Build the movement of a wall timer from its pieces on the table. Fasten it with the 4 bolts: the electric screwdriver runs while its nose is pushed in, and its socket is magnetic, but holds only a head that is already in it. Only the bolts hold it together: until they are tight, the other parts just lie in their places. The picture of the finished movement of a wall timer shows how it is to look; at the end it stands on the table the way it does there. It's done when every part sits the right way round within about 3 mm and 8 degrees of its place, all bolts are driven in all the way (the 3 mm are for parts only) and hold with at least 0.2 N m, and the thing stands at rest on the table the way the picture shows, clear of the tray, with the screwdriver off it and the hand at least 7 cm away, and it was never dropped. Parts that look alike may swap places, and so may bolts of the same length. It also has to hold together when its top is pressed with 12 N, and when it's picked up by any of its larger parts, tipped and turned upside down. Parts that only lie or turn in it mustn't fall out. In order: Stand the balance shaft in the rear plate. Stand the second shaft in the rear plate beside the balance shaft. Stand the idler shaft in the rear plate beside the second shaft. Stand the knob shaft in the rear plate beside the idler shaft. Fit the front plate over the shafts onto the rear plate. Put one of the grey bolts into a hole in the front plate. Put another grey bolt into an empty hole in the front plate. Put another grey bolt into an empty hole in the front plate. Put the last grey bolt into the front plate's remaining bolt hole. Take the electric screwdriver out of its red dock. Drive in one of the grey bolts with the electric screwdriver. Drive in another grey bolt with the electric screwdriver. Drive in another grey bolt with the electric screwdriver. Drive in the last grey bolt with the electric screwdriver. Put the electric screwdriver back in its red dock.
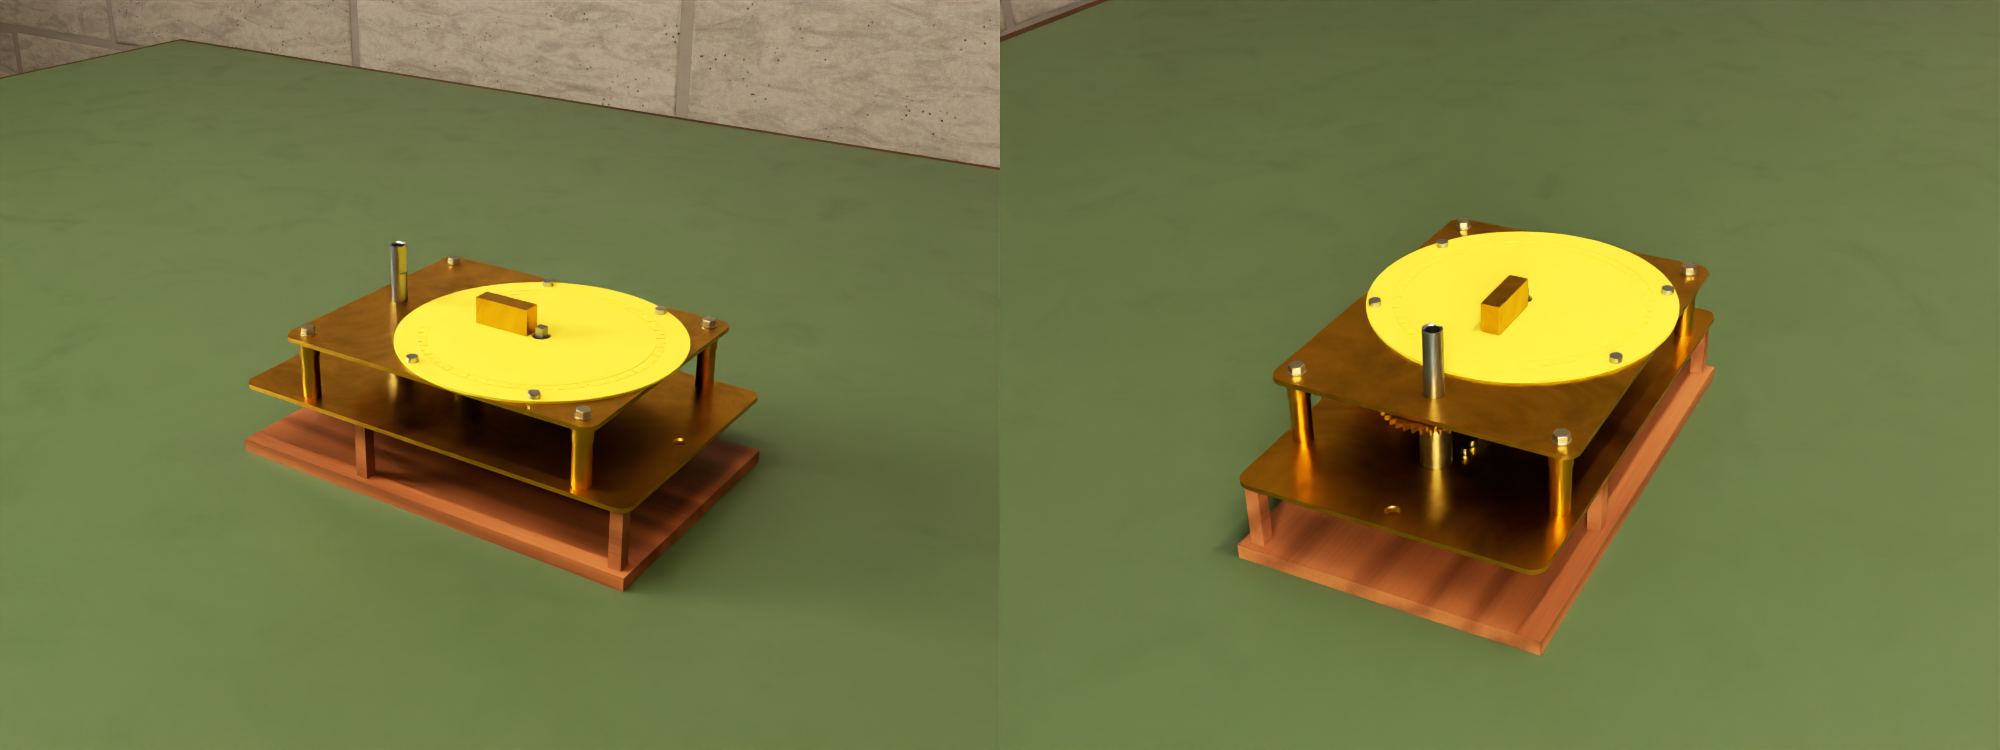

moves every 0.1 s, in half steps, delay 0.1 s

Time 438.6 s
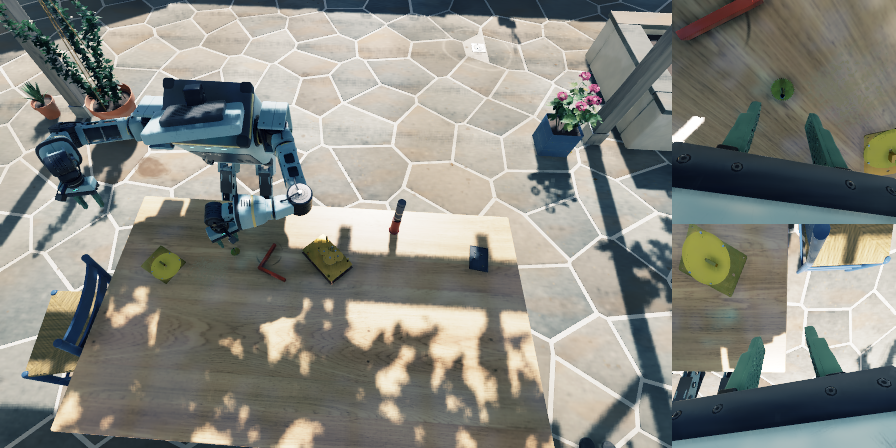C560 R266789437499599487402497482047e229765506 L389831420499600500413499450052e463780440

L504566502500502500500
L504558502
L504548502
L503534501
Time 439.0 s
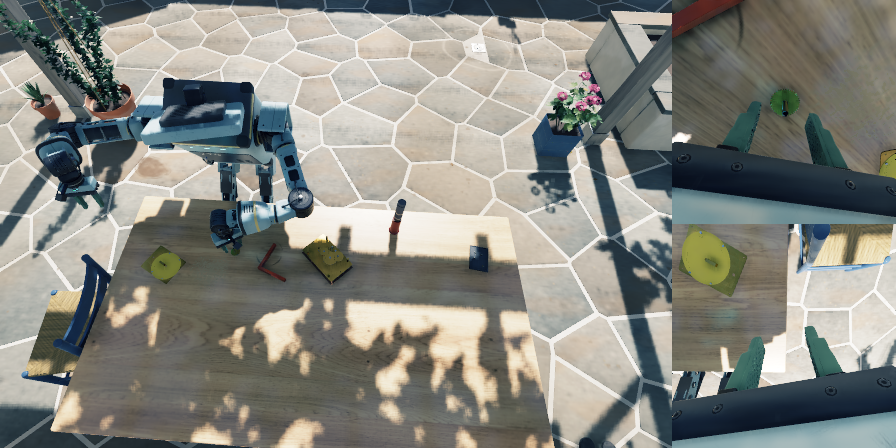C560 R266789437499599487402497482047e229765506 L389843420500600500413500451052e464786441

L500522500
L499510498
L500504500
hold
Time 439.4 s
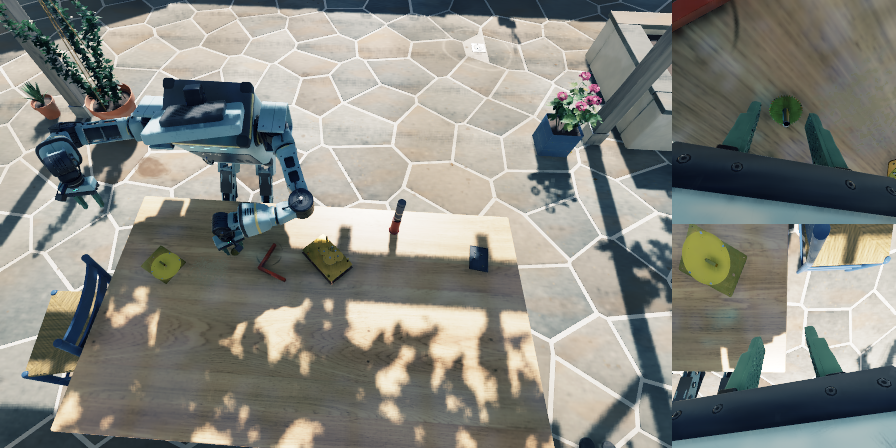C560 R266789437499599487402497482047e229765506 L390846420499600500413499451052e463788442

L500500500
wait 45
L500500500500504500500
L500502500500510500500
L499502498500522500500e498492497
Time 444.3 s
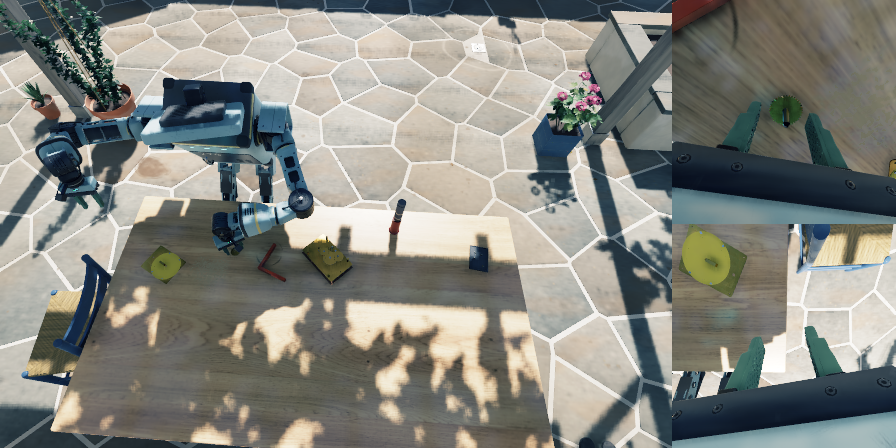C560 R266789437499599487402497482047e229765506 L389846420499600500411499454052e463788442

L499502498500536500500
L499500498499550498500
L498502501500562500500
L498502501500568500500
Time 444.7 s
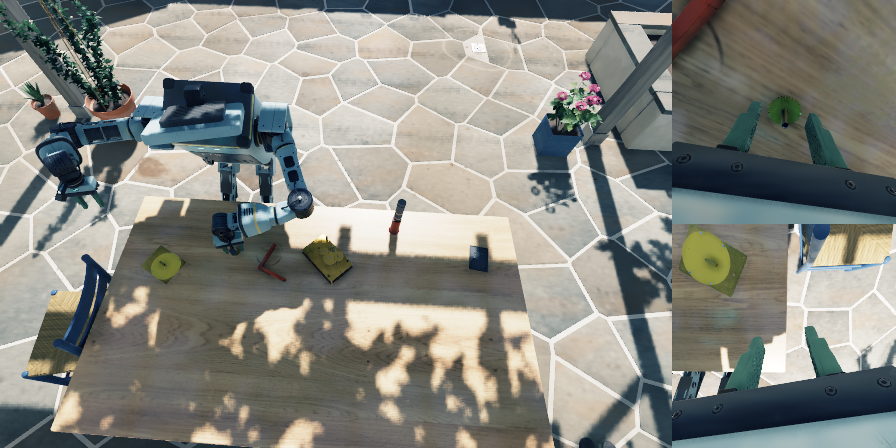C560 R266789437499599486402497482047e229766505 L389847420500600500401500488052e463786441

L500502500500570500500
L500500500500572500500e501486497
L500500500500572500500
L500498500500568500500
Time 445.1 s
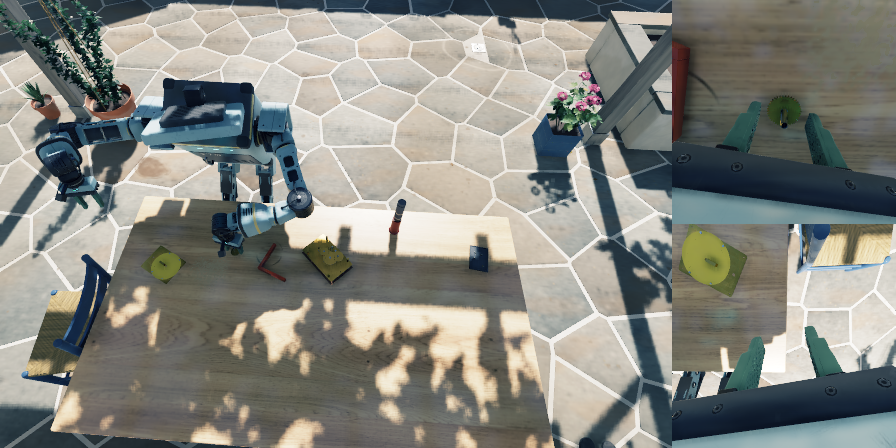C560 R266789437499599487402497482047e229766505 L389847420500600500408500540052e463784441

L500500500500558500500
L499500498500546500500
L499502498500532500500
L500500500500518500500
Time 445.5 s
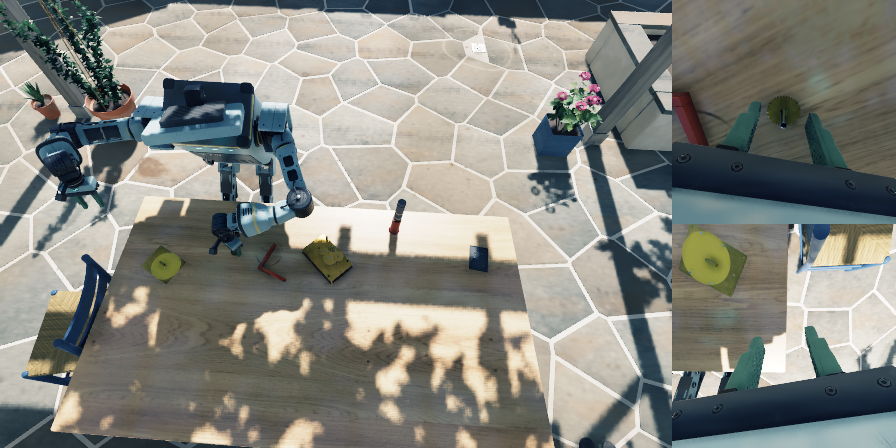C560 R266789437499599487402497482047e229766505 L389847420500600500428500569052e463784440

L500500500500508500500
hold
hold
hold
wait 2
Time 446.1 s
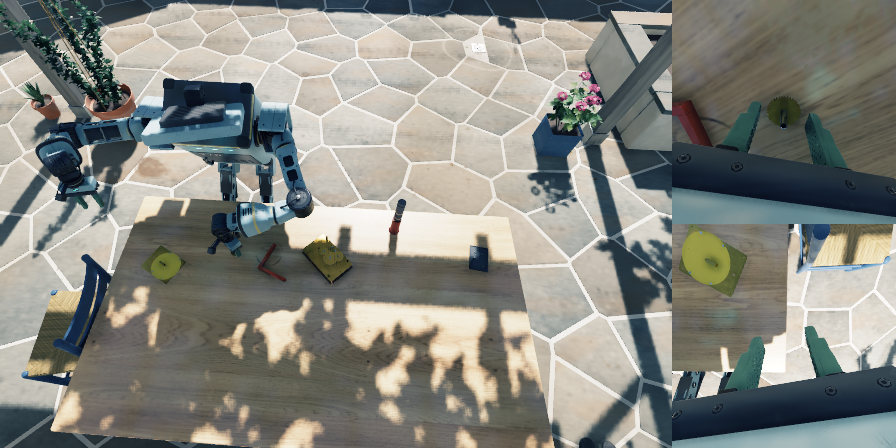C560 R266789437499599487402497482047e229766505 L389847420500600500430500572052e463784440

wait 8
L500506500
L500512500
L500514500
L500512500500498500500
L501510502
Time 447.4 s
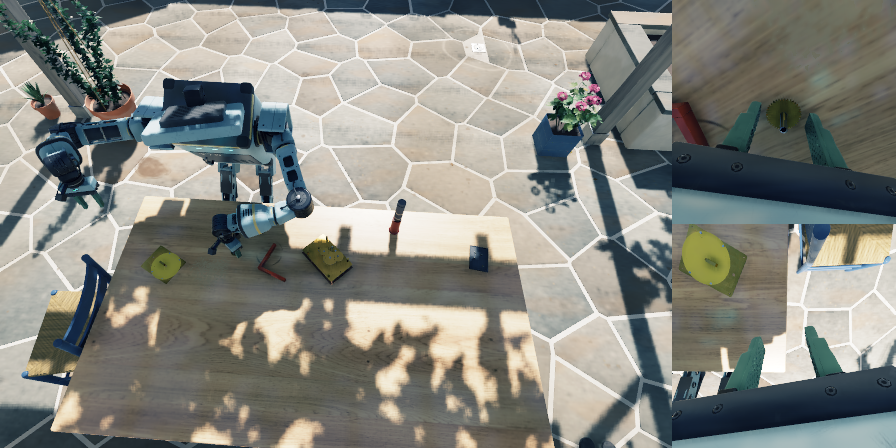C560 R266789437499599487402497482047e229766505 L389849419500600500430500572052e463785441

hold
hold
L500500500500500500460
L500500500500500500460
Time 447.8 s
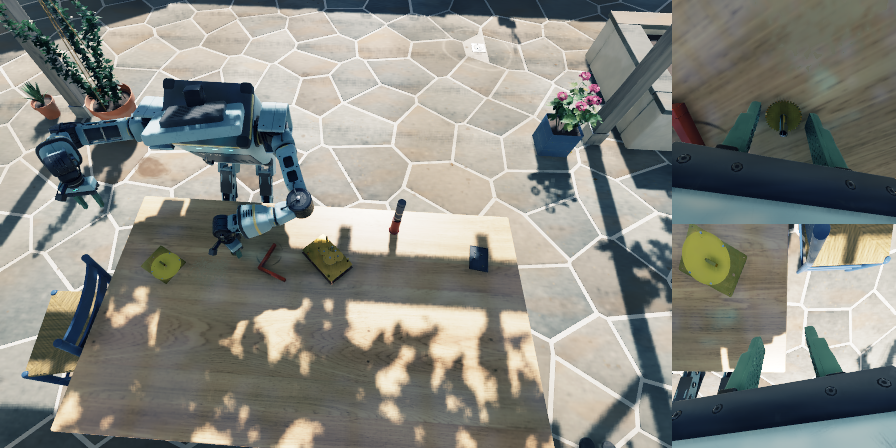C560 R266789437499599487402497482047e229766505 L389850420500600500430500571051e463786441

L500500500500500500460
L500500500500500500490
L500500500500500500490
L500500500500500500490
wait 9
L500496500
L500492500
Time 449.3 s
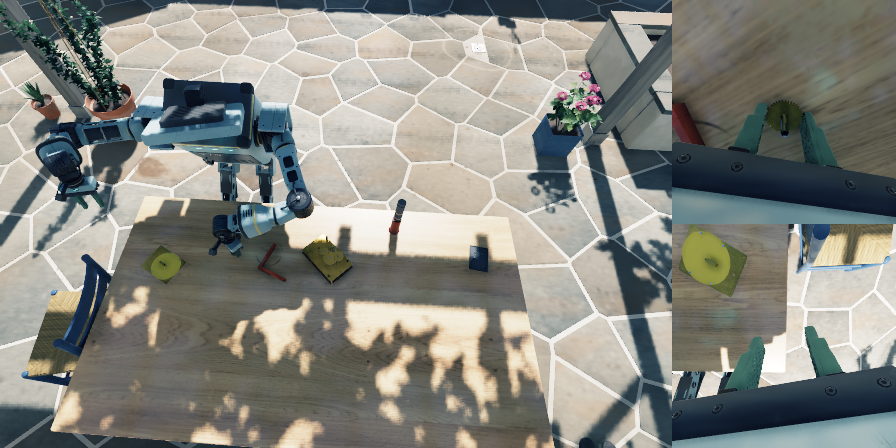C560 R266789437499599487402497482047e229766505 L389850420500600500430500571039e463786441

L500482500
L500466500
L499452498
L500442496e502464496
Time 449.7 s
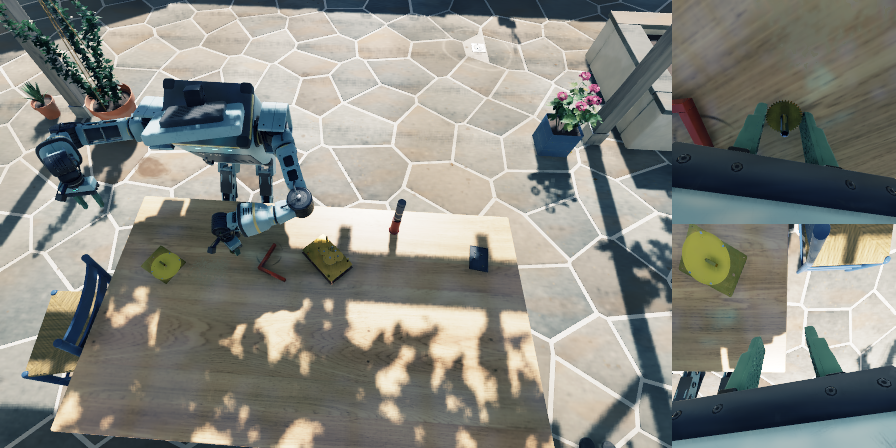C560 R266789437499599487402497482047e229766505 L389843420500600500430500571039e463782440

L501448497
L502462499
L502480499
hold
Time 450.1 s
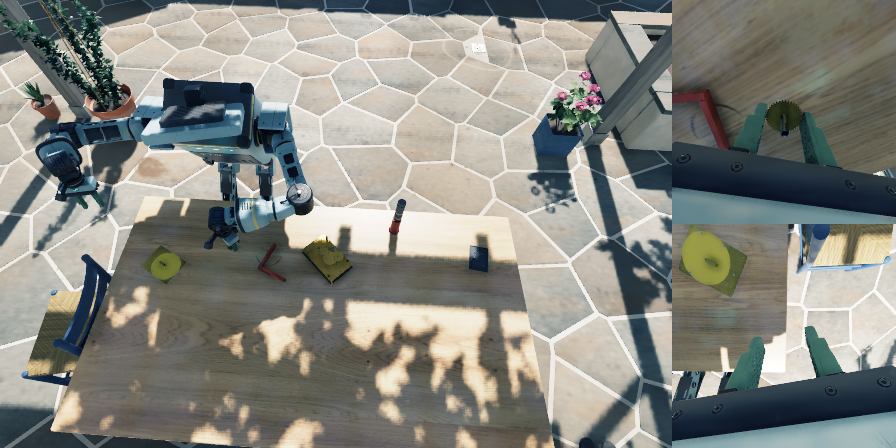C560 R266789437499599487402497482047e229766505 L389835419500600500430500571039e464777440

hold
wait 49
L503500501500498500500
L513500502500492500500
L530498504500482500500
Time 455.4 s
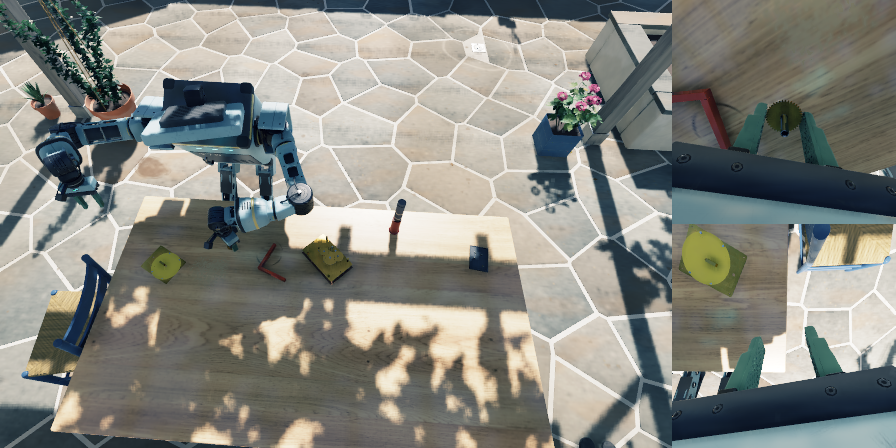C560 R266789437499599487402497482047e229766505 L390835419500600500429500570039e465777440

L550494504500468500500
L569492504497458499500
L584490505496450498500
L590492504499444498500e572490542
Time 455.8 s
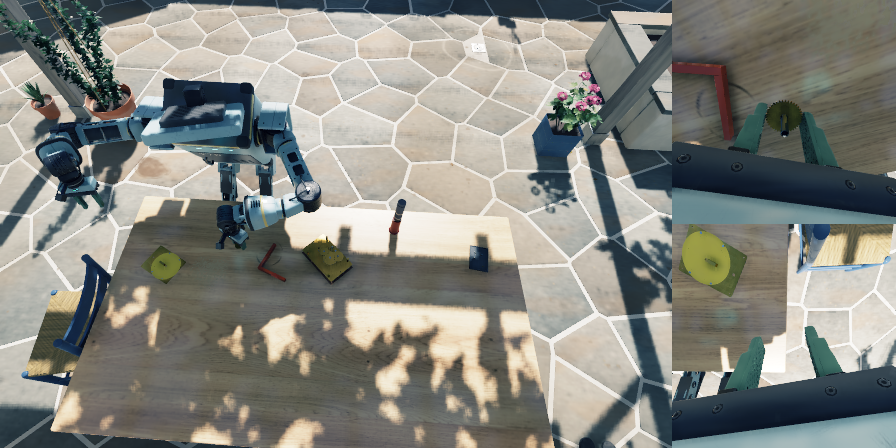C560 R266789437500599487402497482047e229766505 L402834420500600498413501550039e477777446

L589496502499442498500
L589498502497442499500
L590494504496444498500
L592490503496444498500
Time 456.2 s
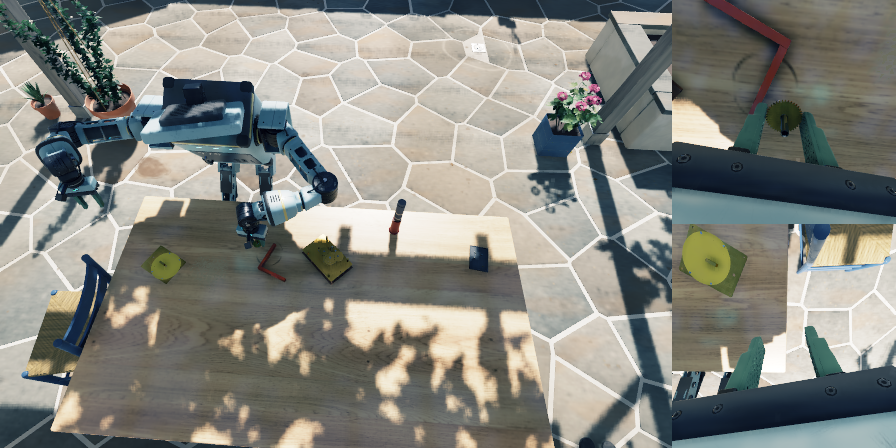C560 R266789437500599487402497482047e229765506 L421833421502600497400502509039e492776457

L592492503496444500500
L592492503496444500500
L589492502496446500500
L585494504497446499500
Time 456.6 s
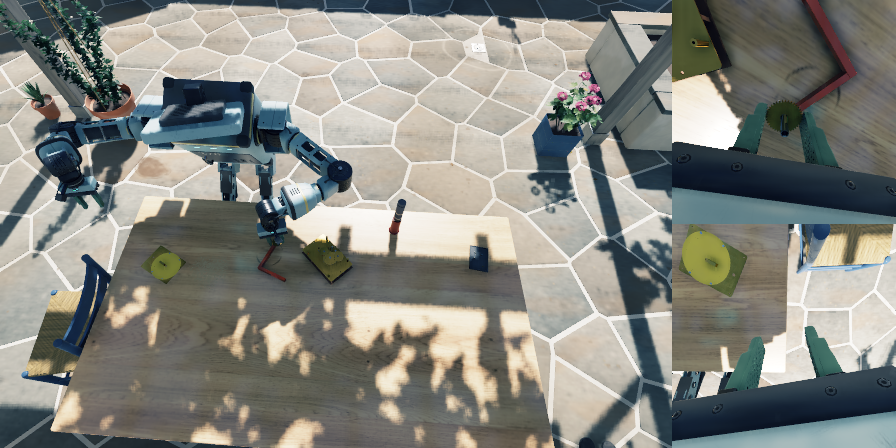C560 R266789437500599486402497482047e229765506 L441831422504600495406502467039e503775470

L586492506496446500500
L589490507496444500500
L594490507496444500500
L591492506496446500500
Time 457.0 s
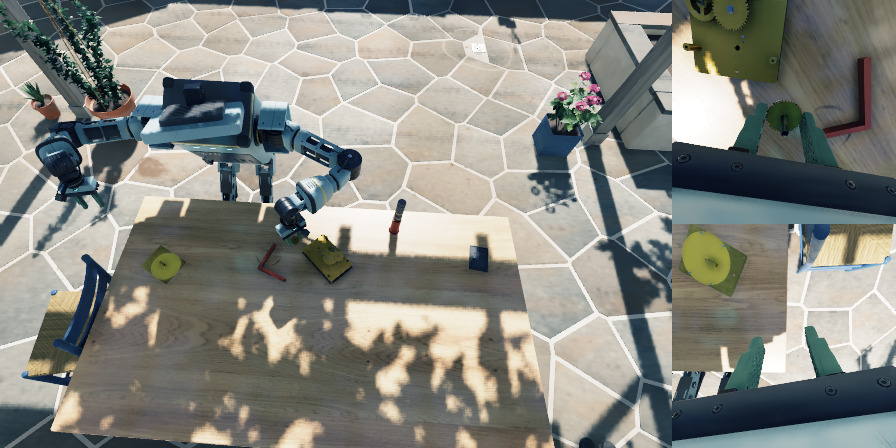C560 R266789437500599486402497482047e229765506 L460829424505600494427500432039e511774484

L581496505494450501500
L564506503496458500500
L545516502497472499500
L528520500497484499500
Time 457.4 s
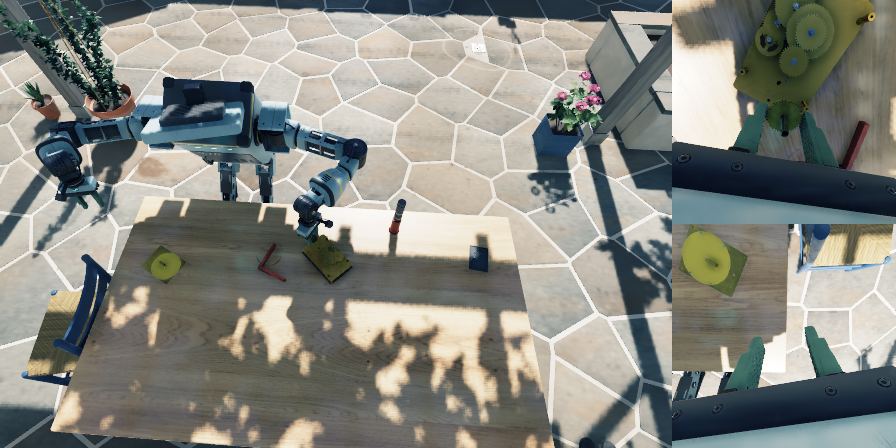C560 R266789437499599486402497482047e229765506 L476829425507599493454497411039e515773493

L513518499
L503512501500498500500
L500506500
hold
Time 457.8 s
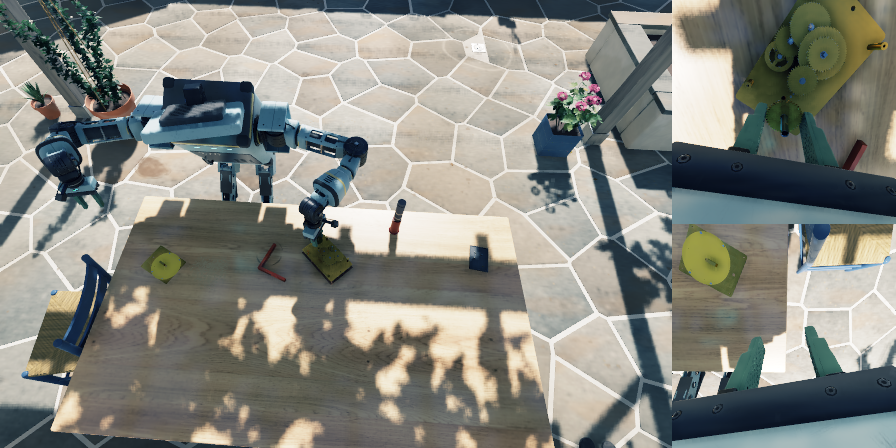C560 R266789437499599487402497482047e229765506 L478833425507599492459496409039e515773494

hold
hold
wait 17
L499506498
L496512498
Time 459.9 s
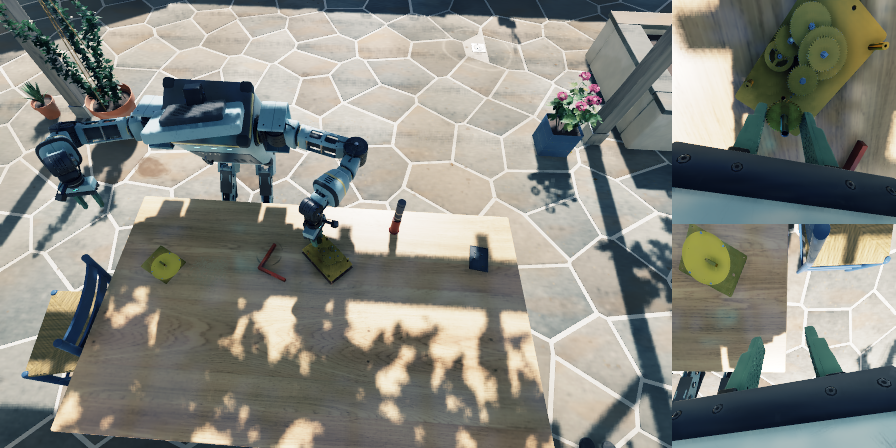C560 R266789437499599487402497482047e229765506 L478833425507599492459496409039e515774494

L495522496498500501500
L498528497
L498528497
L499522498
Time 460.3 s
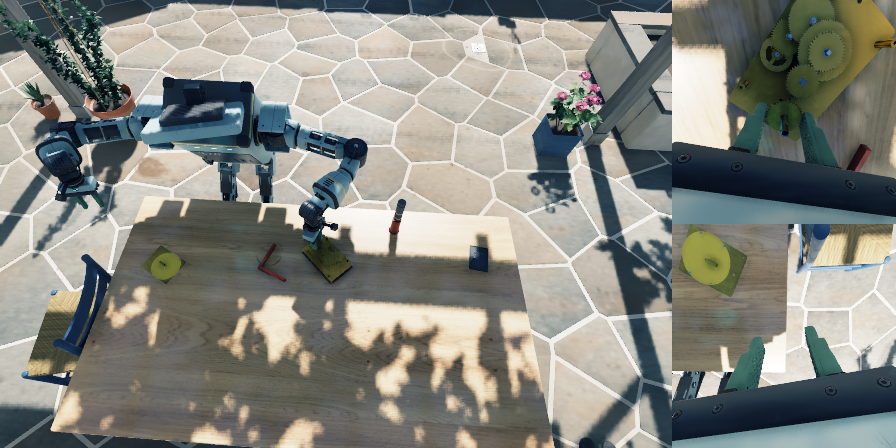C560 R266789437499599487402497482047e229765506 L477838424507599491459495409039e515775493

L499514498
L500508500
hold
hold
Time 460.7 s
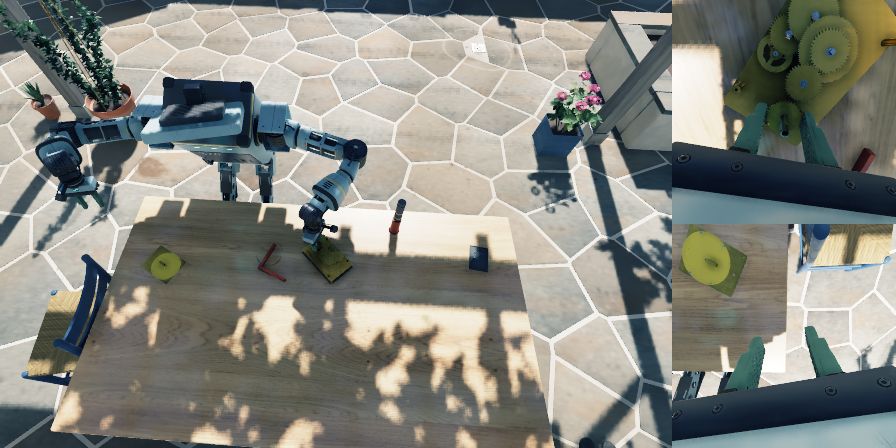C560 R266789437499599487402497482047e229765506 L477841424507599491459495409039e515775493

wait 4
L501502502
hold
L500502500
L500502500
L502504499
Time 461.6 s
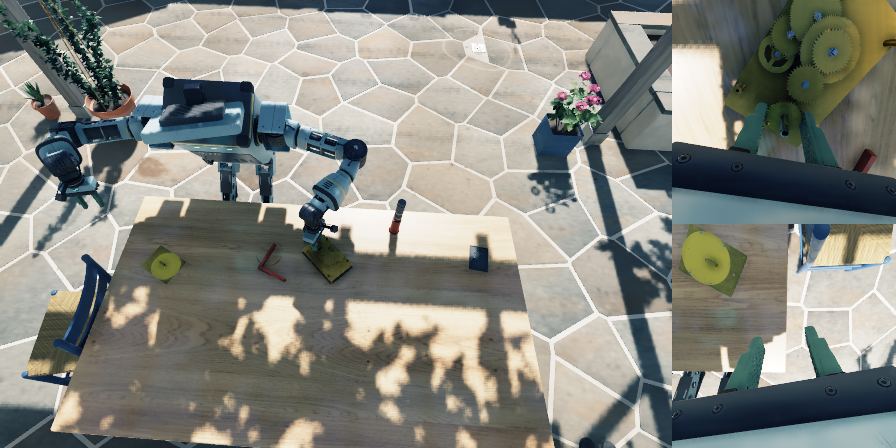C560 R266789437499599487402497482047e229765506 L477841424507599491459495409039e515775493

hold
L500502500
L498502501
L498504501501500502500
L500500500500500500500
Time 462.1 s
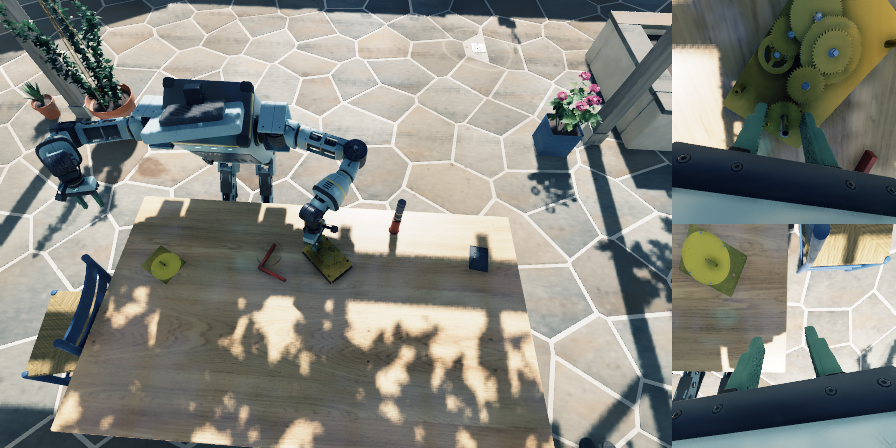C560 R266789437499599486402497482047e229765506 L478842424507599491459495409039e515775493

L500500500500500500500
hold
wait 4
L501500502
L502500503
